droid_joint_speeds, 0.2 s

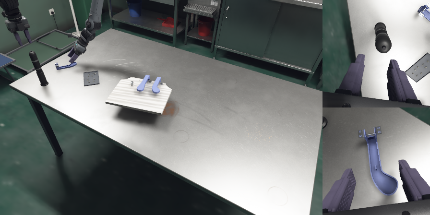R joints 7 42 -79 60 13 16 -142, 288 -256 62, 48 53 -70, 75 -66 0, 70. L joints 69 8 -112 100 -69 -24 -17, 299 2 296, -1 0 -100, -32 -95 0, 38. Torso joints 732. Base. Camera -874 728 900, 32 -66 -68, -90 -44 1

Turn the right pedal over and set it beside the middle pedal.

[0.02, -0.07, 0.00, -0.08, -0.01, 0.01, 0.00, 0.25, 0.00, 0.00, 0.00, 0.00, 0.00, 0.00, 0.00, 0.60, 0.000, 0.000, 0.000, 0.00]
